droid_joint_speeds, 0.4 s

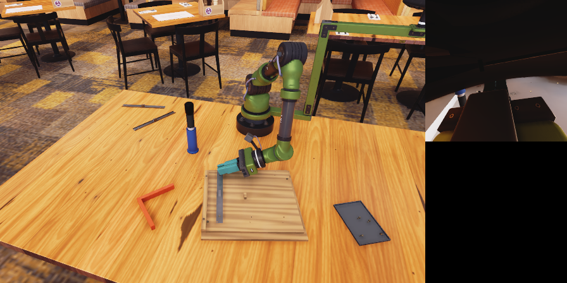R joints -33 44 -8 121 -95 79 -39, 367 -47 47, 27 -89 -36, 96 29 0, 6. Camera 1059 164 720, -75 -26 -60, -31 95 -2

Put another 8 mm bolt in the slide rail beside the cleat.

[0.00, 0.02, 0.00, 0.00, 0.00, 0.00, 0.01, 1.00]
